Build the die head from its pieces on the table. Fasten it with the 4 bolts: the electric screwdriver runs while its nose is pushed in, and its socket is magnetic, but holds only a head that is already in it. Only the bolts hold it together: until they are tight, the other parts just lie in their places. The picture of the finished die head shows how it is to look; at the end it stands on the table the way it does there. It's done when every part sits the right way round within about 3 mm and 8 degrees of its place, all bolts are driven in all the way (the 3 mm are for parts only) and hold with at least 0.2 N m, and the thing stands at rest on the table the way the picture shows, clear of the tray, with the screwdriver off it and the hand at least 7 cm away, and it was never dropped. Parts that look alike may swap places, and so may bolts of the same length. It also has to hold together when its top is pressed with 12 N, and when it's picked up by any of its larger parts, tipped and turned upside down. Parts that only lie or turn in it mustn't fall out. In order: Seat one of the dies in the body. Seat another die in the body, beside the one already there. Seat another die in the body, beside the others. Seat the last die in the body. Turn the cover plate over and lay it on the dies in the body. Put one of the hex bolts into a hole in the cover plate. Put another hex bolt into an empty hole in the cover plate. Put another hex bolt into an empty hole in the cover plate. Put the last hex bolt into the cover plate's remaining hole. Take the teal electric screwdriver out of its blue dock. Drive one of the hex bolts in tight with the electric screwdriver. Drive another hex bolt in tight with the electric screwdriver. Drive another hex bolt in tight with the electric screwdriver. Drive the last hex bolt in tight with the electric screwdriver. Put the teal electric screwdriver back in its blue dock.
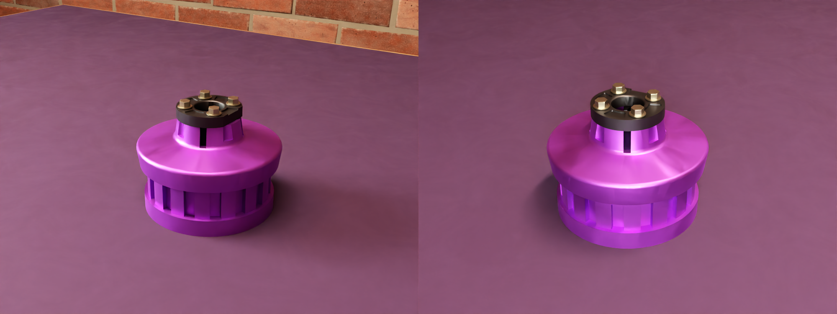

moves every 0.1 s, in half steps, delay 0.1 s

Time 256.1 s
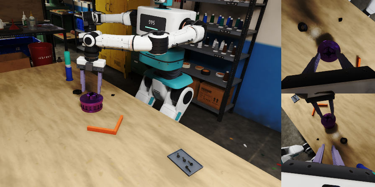C527 R438604540517589457403523509030e424555643 L444624486495600502600506494066e522553471

hold
hold
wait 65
L494502502
L491502504
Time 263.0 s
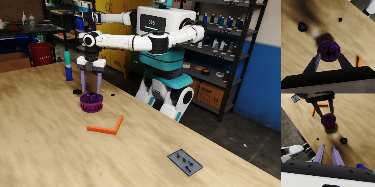C527 R438604540517589457403523509030e424555643 L443624487495600502600506494066e522553472

L491504504
L491506504
L494508502
L498506501
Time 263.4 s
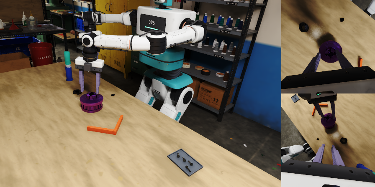C527 R438604540517589457403523509030e424555643 L441625487495600502600505495066e521553473

L498504501
L498504501
hold
L497502499
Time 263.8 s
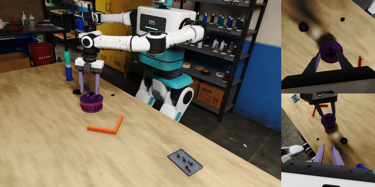C527 R438604540517589457403523509030e424555643 L441625487495600502600505495066e520554474

L496502500500498500500
L494502502
hold
L494502502
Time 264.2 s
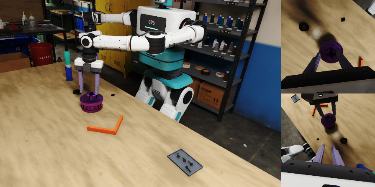C527 R438604540517589457403523509030e424555642 L441625487495600501600505495067e519554474

L494502502
L494502502
L493500503
L493500503
